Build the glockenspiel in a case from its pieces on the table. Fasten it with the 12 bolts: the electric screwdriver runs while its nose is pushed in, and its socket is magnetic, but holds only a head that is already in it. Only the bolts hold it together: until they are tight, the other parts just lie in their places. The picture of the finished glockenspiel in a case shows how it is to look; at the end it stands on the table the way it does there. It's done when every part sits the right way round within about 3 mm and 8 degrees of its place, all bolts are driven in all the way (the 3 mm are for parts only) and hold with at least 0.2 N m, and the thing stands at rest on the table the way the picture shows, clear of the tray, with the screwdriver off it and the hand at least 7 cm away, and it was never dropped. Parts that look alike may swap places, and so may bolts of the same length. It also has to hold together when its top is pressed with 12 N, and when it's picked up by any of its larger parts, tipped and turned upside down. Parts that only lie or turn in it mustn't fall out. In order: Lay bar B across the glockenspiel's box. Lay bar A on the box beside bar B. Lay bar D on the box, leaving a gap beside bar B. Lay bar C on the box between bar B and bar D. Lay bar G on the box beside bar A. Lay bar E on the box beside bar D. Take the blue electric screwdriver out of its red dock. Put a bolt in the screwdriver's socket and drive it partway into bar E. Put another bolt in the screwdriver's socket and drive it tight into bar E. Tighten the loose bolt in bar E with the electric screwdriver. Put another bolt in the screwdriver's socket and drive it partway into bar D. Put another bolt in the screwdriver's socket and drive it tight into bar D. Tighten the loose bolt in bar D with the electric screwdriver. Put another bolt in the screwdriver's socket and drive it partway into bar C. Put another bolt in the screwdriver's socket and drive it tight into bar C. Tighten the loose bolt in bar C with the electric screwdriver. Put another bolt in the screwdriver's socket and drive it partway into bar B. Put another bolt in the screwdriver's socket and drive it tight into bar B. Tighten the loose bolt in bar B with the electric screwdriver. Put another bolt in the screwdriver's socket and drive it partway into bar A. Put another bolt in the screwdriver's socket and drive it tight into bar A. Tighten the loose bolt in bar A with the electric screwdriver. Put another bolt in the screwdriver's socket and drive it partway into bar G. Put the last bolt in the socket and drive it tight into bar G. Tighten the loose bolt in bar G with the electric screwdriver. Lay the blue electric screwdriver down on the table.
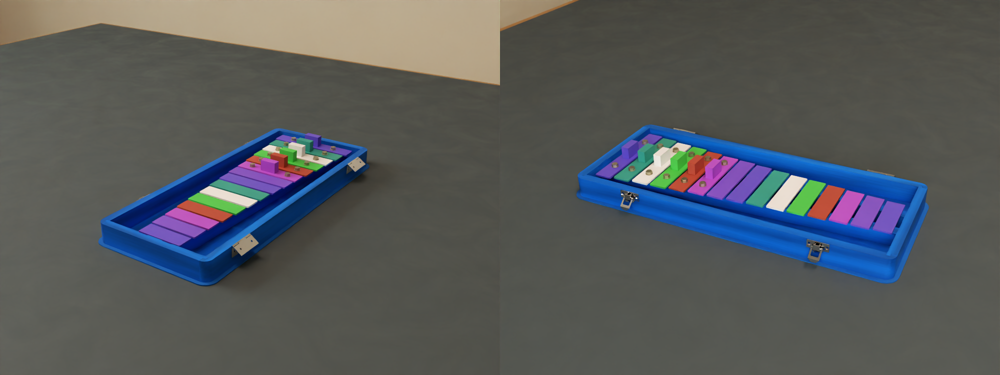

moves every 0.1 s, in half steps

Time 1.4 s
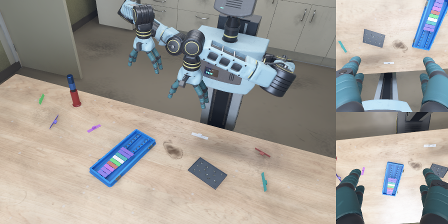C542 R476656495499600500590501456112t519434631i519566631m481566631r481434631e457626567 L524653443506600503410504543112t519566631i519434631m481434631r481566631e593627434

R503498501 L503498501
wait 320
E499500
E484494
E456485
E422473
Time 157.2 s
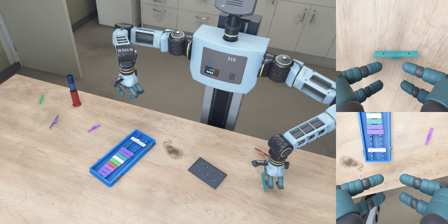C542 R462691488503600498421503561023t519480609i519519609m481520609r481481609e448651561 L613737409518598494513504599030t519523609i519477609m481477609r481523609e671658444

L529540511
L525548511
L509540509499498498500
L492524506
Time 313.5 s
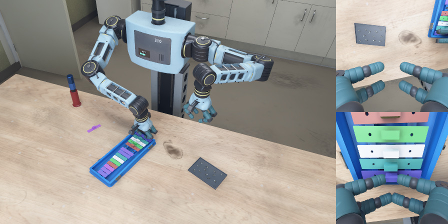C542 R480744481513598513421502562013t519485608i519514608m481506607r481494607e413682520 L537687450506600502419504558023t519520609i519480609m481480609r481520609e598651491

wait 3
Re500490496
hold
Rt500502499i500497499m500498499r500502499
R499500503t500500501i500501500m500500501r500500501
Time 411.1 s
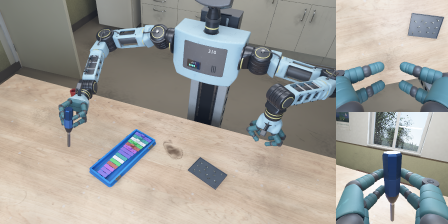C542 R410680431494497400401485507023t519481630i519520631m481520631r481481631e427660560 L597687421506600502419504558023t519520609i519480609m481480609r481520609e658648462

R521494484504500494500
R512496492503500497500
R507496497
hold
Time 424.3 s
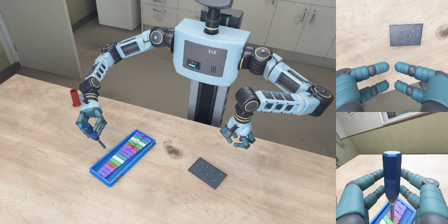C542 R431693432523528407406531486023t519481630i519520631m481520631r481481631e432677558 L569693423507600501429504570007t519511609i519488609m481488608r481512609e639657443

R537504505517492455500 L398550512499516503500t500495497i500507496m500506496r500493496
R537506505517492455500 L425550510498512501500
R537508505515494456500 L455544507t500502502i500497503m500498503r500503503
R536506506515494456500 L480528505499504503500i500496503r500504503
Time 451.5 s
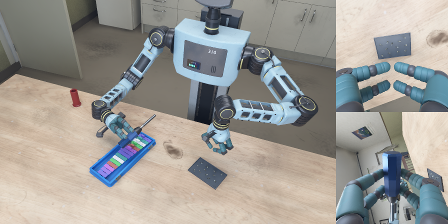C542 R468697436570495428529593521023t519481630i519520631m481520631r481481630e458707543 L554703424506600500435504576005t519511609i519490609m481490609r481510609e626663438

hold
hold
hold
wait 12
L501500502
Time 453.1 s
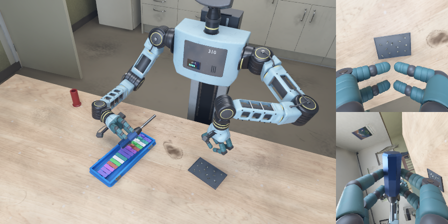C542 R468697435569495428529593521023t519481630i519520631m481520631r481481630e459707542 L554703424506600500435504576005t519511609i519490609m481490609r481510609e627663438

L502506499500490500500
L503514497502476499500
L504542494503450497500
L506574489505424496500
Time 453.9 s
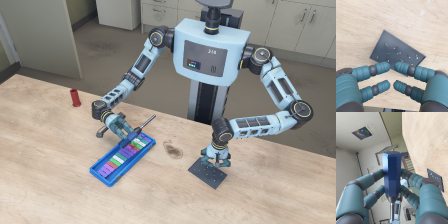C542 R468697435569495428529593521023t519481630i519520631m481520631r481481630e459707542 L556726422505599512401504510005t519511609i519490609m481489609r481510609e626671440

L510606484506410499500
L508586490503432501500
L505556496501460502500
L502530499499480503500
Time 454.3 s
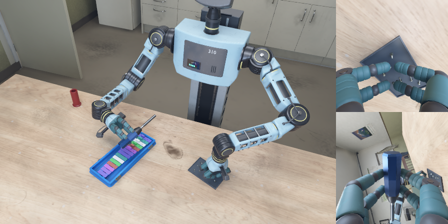C542 R468697435569495428529593521023t519481630i519520631m481520631r481481630e459707542 L557740422500599516404505473005t519511609i519490609m481489609r481510609e626676442

hold
L501502502
hold
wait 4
L501502502
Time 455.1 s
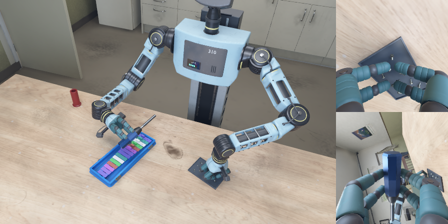C542 R468697435569495428529593521023t519481630i519520631m481520631r481481630e459707542 L557741422499599516404504472005t519511609i519490609m481489609r481510609e626677443

L503508501
L503510501
hold
hold
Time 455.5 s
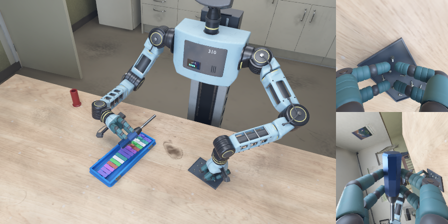C542 R468697435569495428529593521023t519481630i519520631m481520631r481481630e459707542 L557742421499599516404504472005t519511609i519490609m481489609r481510609e626677443

hold
L501500502
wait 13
L501500502500498500500
L500504500500494500500
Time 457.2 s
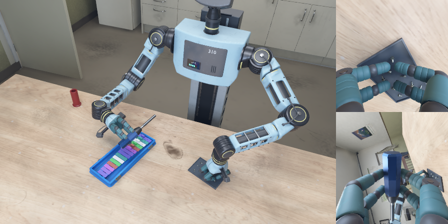C542 R468697435569495428529593521023t519481630i519520631m481520631r481481630e459707542 L557743421499599516404504471005t519511609i519490609m481489609r481510609e626677443

L498510501500490500500
L497514499500488500500
L500514500500488500500
L500512500
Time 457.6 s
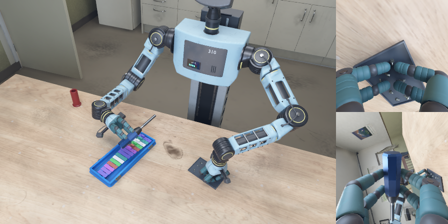C542 R468697435569495428529593521023t519481630i519520631m481520631r481481630e459707542 L557745421498599516406504465005t519511609i519490609m481489609r481510609e625678443

L501508502
hold
L501502502
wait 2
Lt500500501
Li500500501
hold
Li500499501
L501504502t500501501
Li500499501
hold
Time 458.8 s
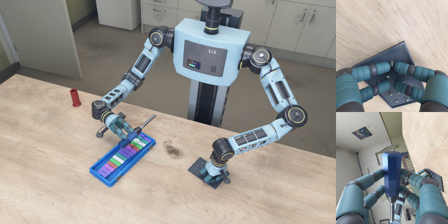C542 R468697436569495428529593521023t519481630i519520631m481520631r481481630e459707542 L556746421498599515407504464004t519510609i519490609m481489609r481510609e625679443

hold
Li500499502
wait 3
Lt500496501i500504501m500505500r500496500
Lr500495500
Lt500495500i500505500m500505500
Lt500499500i500501500m500502499r500499500
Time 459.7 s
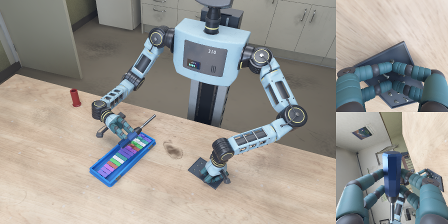C542 R468697436569495428529593521023t519481630i519520631m481520631r481481630e459707542 L556746421498599515407504464000t518506609i519494608m481493610r481507609e625679443

Lt500498499i500504498m500505497r500496497
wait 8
L502500504
hold
L503496501
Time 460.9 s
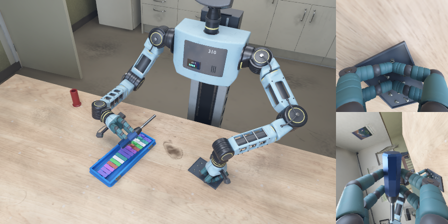C542 R468697435569495428529593521023t519481630i519520631m481520631r481481630e459707542 L557746421498599516407504464000t518505608i519495608m481494609r481506609e625679443

Lt500498499i500503498m500504497r500495497
L501492502i500504498m500505497
L501488502t500497498i500504497m500506496r500494496
L501484502i500505497r500494496
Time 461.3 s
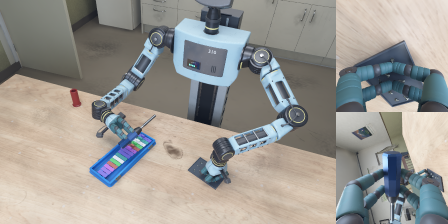C542 R468697435569495428529593521023t519481630i519520631m481520631r481481630e459707542 L557745421498599516407504464000t518505608i519495608m481495609r481506609e625679443

L501482502t500496497i500506496m500507495r500493495
L501482502m500507494
L501484502t500495497i500507495m500508494r500492495
Lt500495496r500492494
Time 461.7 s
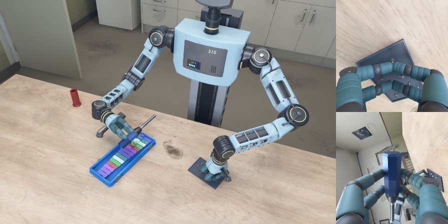C542 R468697435569495428529593521023t519481630i519520631m481520631r481481630e459707542 L557742421498599516407504464000t519505609i519495608m481495609r481506608e626678443

Lm500508494
hold
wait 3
Le498514505
hold
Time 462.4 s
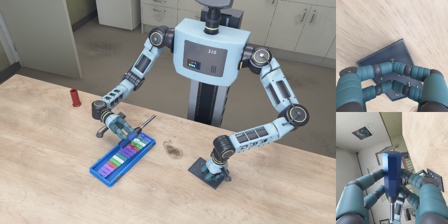C542 R468697435569495428529593521023t519481630i519520631m481520631r481481630e459707542 L557742421498599516407504464000t519505609i519495608m481495609r481506608e626678443

hold
hold
hold
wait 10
R508500498498500505500 L499488503497502499500
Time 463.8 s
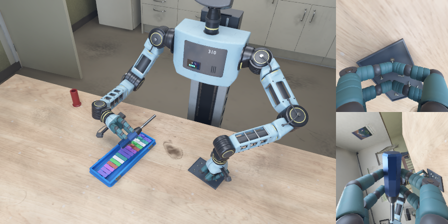C542 R468697435569495428529593521023t519481630i519520631m481520631r481481630e459707542 L557742421498599516407504464000t519505608i519495608m481495609r481506608e626679444

R517502490494500516500 L497470503496506500500
R531506477487502530500 L482464513488524497500
R548510465482502546500 L462474526475550494500
R557512456478504557500 L441488538462574493500
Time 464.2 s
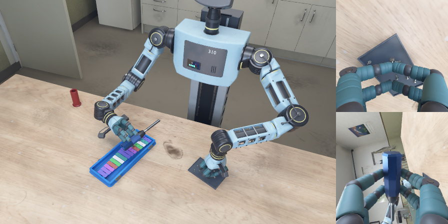C542 R472699432569501428515598516023t519481630i519520631m481520631r481481630e459707541 L554737423501600509403503476000t519505608i519495608m481495609r481506608e625678443

R563512451476504562500 L431498545453586498500
R565512450475504565500 L428502549451592503500i500507494
R567512449475504566500 L427504551450594510500
R570512450475504566500 L427506551453594517500
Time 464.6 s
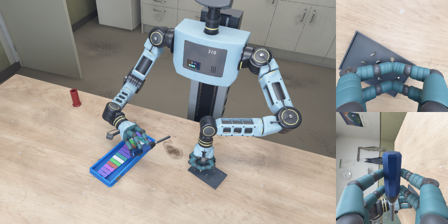C542 R483703423565515426480598502023t519481630i519520631m481520631r481481630e460707536 L543738429499598481403504525000t519505608i519495608m481495609r481506608e619680441

R570514450475504566500e517498466 L430506548455592523500
R569522459477502561500 L439506544461584525500t500495497
R568534475480502551500 L451506536471568524500i500507495
R561544494485502535500 L467504524480548518500
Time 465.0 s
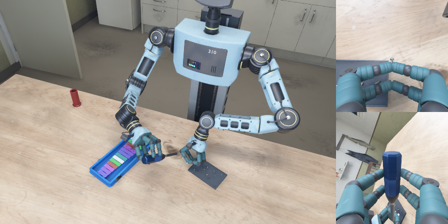C542 R493709416556527422447585491023t519481630i519520631m481520631r481481631e463707532 L532739434474590466426504567000t519505608i519495608m481495609r481506608e619680442

R549548511491502519500 L483502515490526511500
R532538516 L493500508496512506500
R517522514
hold
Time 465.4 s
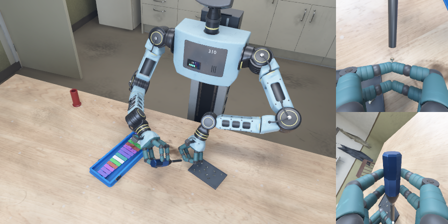C542 R500716417553529420440579488023t519481630i519520631m481520631r481481631e466710535 L529740436466587465434504575000t519504608i519495608m481495609r481506608e621681443

hold
hold
hold
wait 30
R501498502501502502500i500462477m500463478r500537478 L500496500
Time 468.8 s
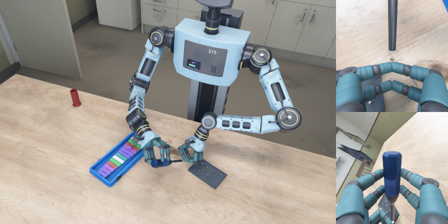C542 R500716417553529420440579489023t519481630i519520631m481520631r481481631e467710535 L529740436465587466434503575000t519504608i519495608m481495609r481506608e621681443

R501498502504504505500 L496492495499502498500
R502496504508506507500 L492488493
R502496504509508509500 L490490493
R502496504508508507500 L494490496
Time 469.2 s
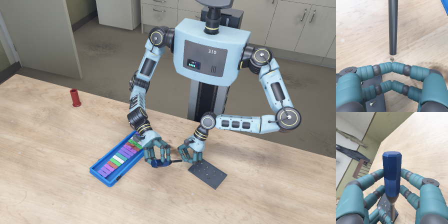C542 R500716417550533420437578493023t519481630i519520631m481520631r481481630e467710535 L528738434466587466434504575000t519504608i519495608m481495609r481506608e620680442

hold
hold
hold
hold
hold
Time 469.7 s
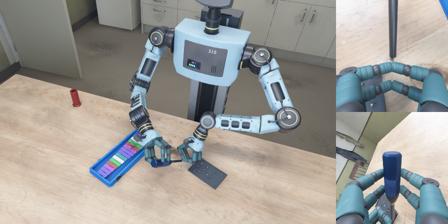C542 R500716417547536420436577496023t519481630i519520631m481520631r481481630e467710534 L528738434466587466434504575000t519504608i519495608m481495609r481506608e620680442

Re509504496 Le500508504
hold
hold
hold
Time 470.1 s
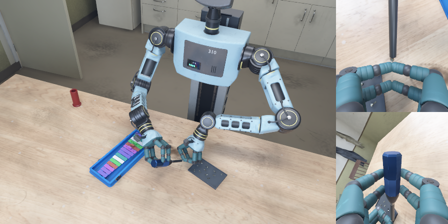C542 R500716417547536420436577496023t519481630i519520631m481520631r481481630e468711534 L528738434466587466434504575000t519504608i519495608m481495609r481506608e620681442

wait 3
L498498501
hold
L496500502
hold
L498498501
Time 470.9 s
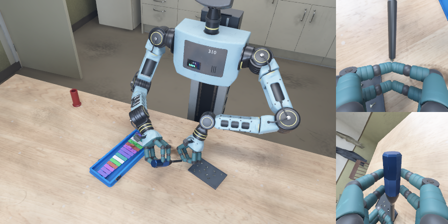C542 R500716417547536420436577496023t519481630i519520631m481520631r481481630e468711534 L527738434466587466434504575000t519504608i519495608m481495609r481506608e620681442

hold
L498496501
hold
L498498501
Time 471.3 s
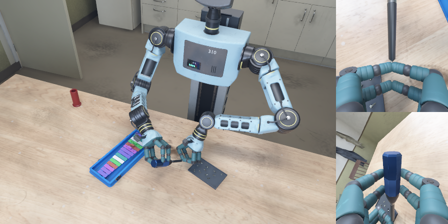C542 R500716417547536420436577496023t519481630i519520631m481520631r481481630e468711534 L527737434466587466434504575000t519504608i519495608m481495609r481506608e619681442

hold
L500496500
hold
L501498502
hold
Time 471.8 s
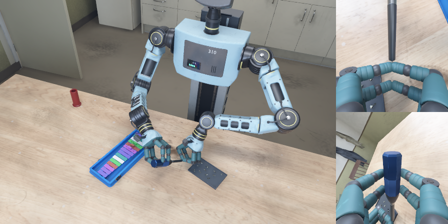C542 R500716417547536420436577496023t519481630i519520631m481520631r481481630e468711534 L527737433466587466434504575000t519504608i519495608m481495609r481506608e619681442

hold
hold
Le503518512
hold
hold
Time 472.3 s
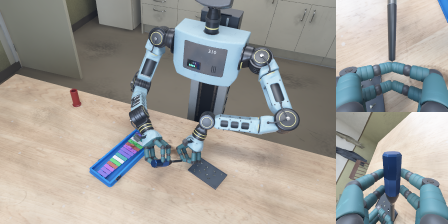C542 R500716417547536420436577496023t519481630i519520631m481520631r481481630e468711534 L527737434466588466434504575000t519504608i519495608m481495609r481506608e620682443

L501498502498500501500
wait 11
L498498501
hold
Lt500496497r500493495
R501498502 Lt500498499i500503498m500503498r500497498
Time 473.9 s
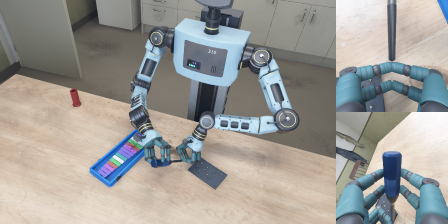C542 R500716417547536420436577496023t519481630i519520631m481520631r481481630e468711534 L526737433466587465434504575000t519504608i519495608m481495609r481506608e620683444

Lt500501500i500499500m500499500r500501500
Lt500503500i500497500m500497500r500503500
Lt500505500i500495500m500496500r500504500
L501500502t500507500i500494500m500495500r500505500
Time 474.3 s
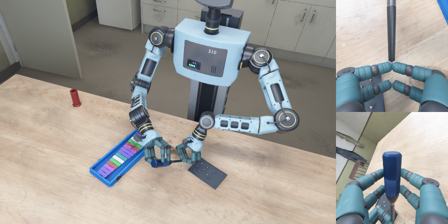C542 R500716417547536420436576496023t519481630i519520631m481520631r481481630e468711534 L526737433465587465434504575000t519508609i519492608m481491609r481509609e620683444

hold
Li500497500m500497500
hold
Li500499501
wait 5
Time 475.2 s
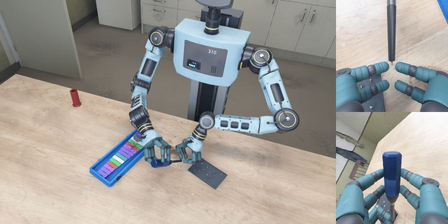C542 R500716417547536420436577496023t519481630i519520631m481520631r481481630e468711534 L526737433466587465434504575009t519512609i519488609m481488609r481512609e620683444

Le502514510
hold
hold
hold
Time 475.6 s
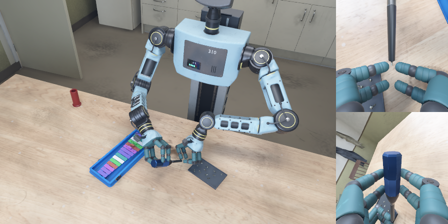C542 R500716417547536420436577496023t519481630i519520631m481520631r481481630e468710534 L526737433466587465434504575009t519512609i519488609m481488609r481512609e620685445

hold
hold
hold
hold
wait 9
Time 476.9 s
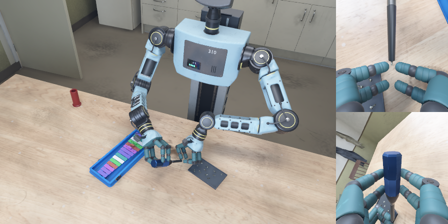C542 R500716417547536420436577496023t519481630i519520631m481520631r481481630e468710534 L526737433466587465434504575009t519512609i519488609m481488609r481512609e620685445

R498492501 L504500505500498500500i500501499m500501499r500499499
R489480494 L512504512501490497500t500498499i500504498m500504498r500496498
R476468496496498502500 L522506519505476496500t500496498i500507496m500507496r500493496
R455464516484488509500 L522506519511448491500t500495497i500508495m500508495r500492495
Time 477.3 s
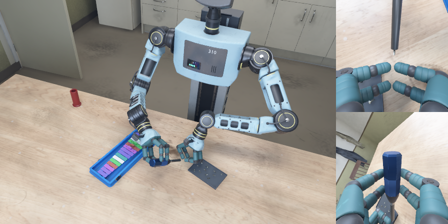C542 R498713416548535420435576495023t519481630i519520631m481520631r481481630e467710533 L529738435470588464429504570002t519510607i519492607m481492607r481508607e620686446

R437464544471478518500 L519502513518422487500t500500501i500498501m500498501r500502501
R423470571460470523500 L515498509522404486500m500496503r500504503
R415474588454464525500 L515498509525396488500i500495503e423514496
R412476596451462527500 L515498509529392491500e429488480
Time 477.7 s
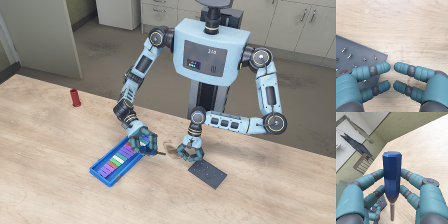C542 R485709427557525422429563468023t519481630i519520631m481520631r481481630e459707542 L531738438494594467403503525005t519510609i519490608m481490609r481510608e611691447

R413476597447462529500 L518496505529390496500e442478478
R415474597445462530500 L519496502529390500500e459478482
R415472598445460530500 L521496503528390505500
R416472600447460529500 L521496503528392509500
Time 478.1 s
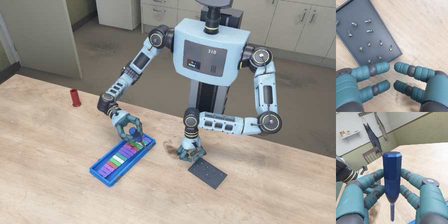C542 R469706443570514430431537438022t519481630i519520631m481520631r481481630e455705553 L534738441509599485407503464006t519511609i519489609m481489609r481511609e604688444

R417476598449460528500 L521496503526392514500
R420484594450462525500 L523498503524392518500
R430494583455466523500r500537477 L525498502520392519500
R453514557468476517500 L526498504517392523500
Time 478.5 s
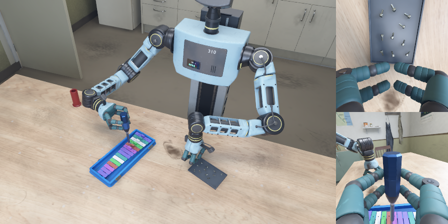C542 R456704457581507442442508419022t519481630i519520631m481520631r481481630e452702555 L536737442502600503445504416006t519511609i519489609m481489609r481511609e608691447

R477528532 L524502504513402523500
R493526514 L520516504508424518500
Rr500537478 L514524502504450514500
L508522503
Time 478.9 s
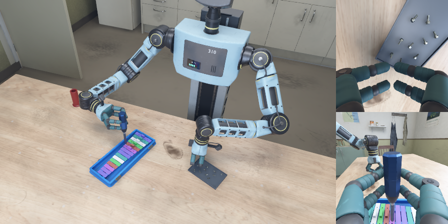C542 R454708460583507445445503417022t519481630i519520631m481520631r481481630e452702554 L537740443490599506483505401006t519511609i519489609m481489609r481511609e615695451

hold
hold
hold
L503498501500500500500
hold
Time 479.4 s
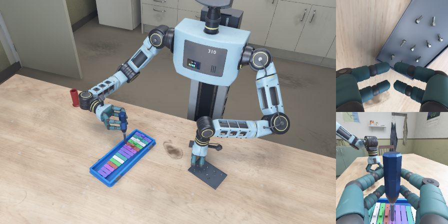C542 R454708460583507445445503416022t519481630i519520631m481520631r481481630e452702554 L537741443489599506486504401006t519511609i519489609m481489609r481511609e616695452

hold
hold
hold
hold
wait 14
